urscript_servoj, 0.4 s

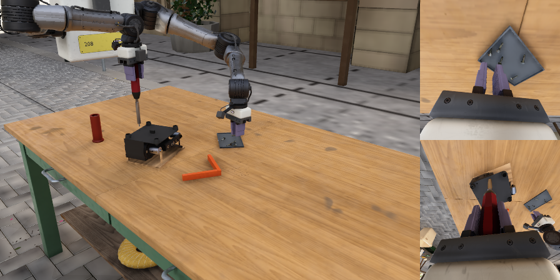R joints 99 21 -99 115 96 -81 71, 407 -18 1061, -1 0 -100, -38 93 1, 30. L joints 63 44 -85 77 74 -72 125, 571 319 820, 0 -1 -100, -100 -1 0, 15. Torso joints 371. Base. Camera 1633 -539 1363, -76 52 -39, 57 82 -2
servoj([1.7331, 0.3710, -1.7328, 2.0154, 1.6744, -1.4072, 1.2348]) # right
rq_move(173) # right
servoj([1.1006, 0.7659, -1.4807, 1.3461, 1.2957, -1.2587, 2.1832]) # left
rq_move(215) # left
set_torso([0.371])
set_base([0.000, 0.000, 0.0000])

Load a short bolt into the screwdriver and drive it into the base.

servoj([1.7262, 0.3737, -1.7376, 2.0117, 1.6662, -1.4041, 1.2290]) # right
rq_move(254) # right
set_base([0.000, 0.000, 0.0002])
